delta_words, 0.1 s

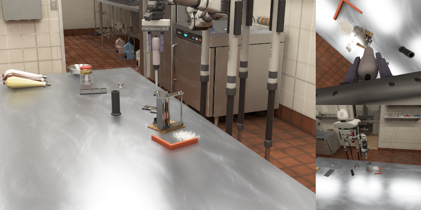R -9 310 1758, -1 100 -8, -99 0 16, 35. Base. Camera 648, 0 30 95, 100 1 0

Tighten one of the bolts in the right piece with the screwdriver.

R down 5 near 2 tipaway 0 close 35 B500500500
